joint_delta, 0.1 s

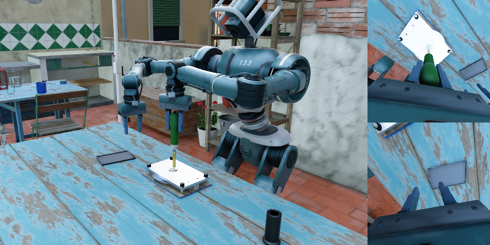R joints 83 63 -89 112 -95 86 -31, 420 -282 123, 0 0 -100, 98 -17 0, 50. L joints 89 12 -83 98 -91 96 -64, 400 -23 198, 2 0 -100, 49 -87 1, 34. Torso joints 358. Base. Camera 1112 856 567, -62 -72 -30, -76 65 1

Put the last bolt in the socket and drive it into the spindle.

R499499500499500500500500 L496492493492497500500466
